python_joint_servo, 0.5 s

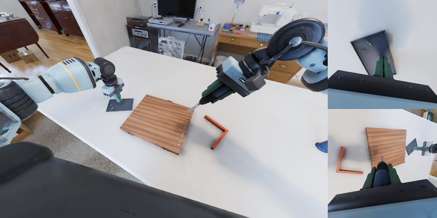R joints 127 38 -84 101 -70 72 -117, 512 -68 992, 0 50 -87, 0 87 50, 32. L joints 107 51 -84 76 83 -83 -77, 589 392 789, 1 0 -100, 98 -20 1, 2. Torso joints 358. Base. Head 14 50. Camera 206 19 1254, 62 16 -77, 24 -97 0
right.servo_j([2.213, 0.657, -1.466, 1.763, -1.223, 1.253, -2.038])
right.gripper.move(0.032)
left.servo_j([1.864, 0.895, -1.466, 1.327, 1.446, -1.449, -1.341])
left.gripper.move(0.002)
torso.move(0.358)
base.move(0.000, 0.000, 0.000)
head.move(0.247, 0.874)

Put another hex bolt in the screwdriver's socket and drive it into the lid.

right.servo_j([2.219, 0.657, -1.462, 1.764, -1.219, 1.257, -2.036])
right.gripper.move(0.000)
left.servo_j([1.859, 0.879, -1.396, 1.502, 1.563, -1.444, -0.519])
left.gripper.move(0.000)
torso.move(0.356)
head.move(0.249, 0.874)
